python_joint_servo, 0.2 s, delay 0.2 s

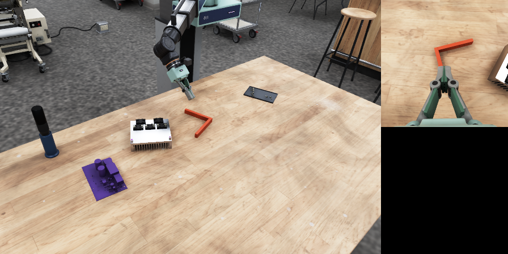R joints 57 76 98 98 47 -61 98, 564 -511 95, 71 8 -70, 11 -99 1, 0. Torso joints 685. Base. Camera 1339 -1187 723, -59 52 -61, 64 77 4
arm.servo_j([0.988, 1.321, 0.098, 0.098, 0.826, -1.064, 1.714])
arm.gripper.move(0.000)
torso.move(0.685)
base.move(0.000, 0.000, 0.000)

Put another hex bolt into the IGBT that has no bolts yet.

arm.servo_j([0.810, 1.355, 0.074, 0.074, 0.553, -1.156, 1.836])
